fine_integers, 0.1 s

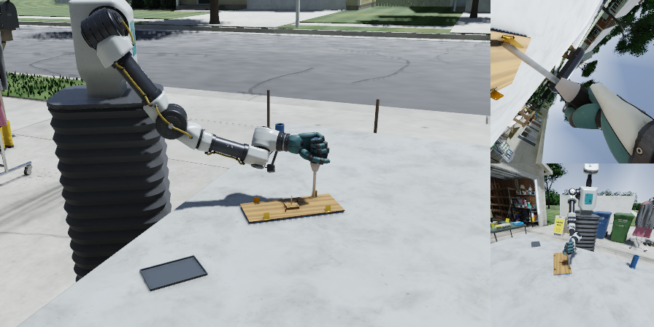R 670 -269 169, 50 -86 -8, 86 50 -3, 0, tips 35 64 102, 20 38 67, 5 36 68, -9 33 62, -23 34 56. Base. Camera 290 -1665 692, 8 93 -35, 100 -9 -1
66973,-26886,16876,8303,14970,-8181,0,3497,6401,10244,2005,3786,6681,545,3570,6758,-929,3263,6249,-2303,3446,5641,0,0,0

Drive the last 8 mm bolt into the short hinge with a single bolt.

66893,-26888,16716,8229,14901,-8248,0,3470,6485,10189,2091,4688,5883,493,4486,6133,-979,4241,4921,-2197,4305,5220,3,4,0
